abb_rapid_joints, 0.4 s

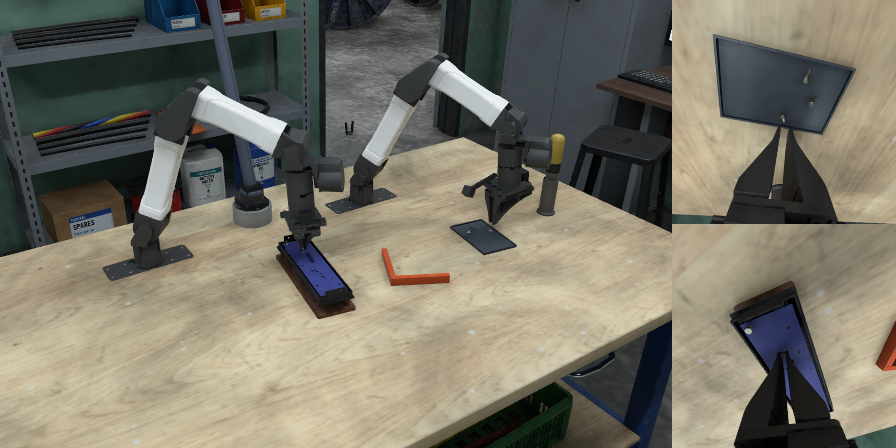R joints 49 19 95 61 95 69, 275 -11 62, 12 1 -99, 33 94 5, 6. L joints -32 25 92 59 95 50, 382 475 37, 1 11 -99, -99 14 1, 10. Camera 1456 -687 853, -74 48 -48, 54 84 0
T_ROB_R: MoveAbsJ [49.3,18.9,95.1,61.1,95.1,68.6], vmax, fine, tool0;
T_ROB_R: g_MoveTo 5.9;
T_ROB_L: MoveAbsJ [-31.5,25.3,91.8,59.3,94.9,50.4], vmax, fine, tool0;
T_ROB_L: g_MoveTo 10.5;

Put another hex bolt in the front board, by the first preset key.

T_ROB_R: MoveAbsJ [49.0,19.0,95.0,61.0,94.8,68.3], vmax, fine, tool0;
T_ROB_R: g_MoveTo 20.9;
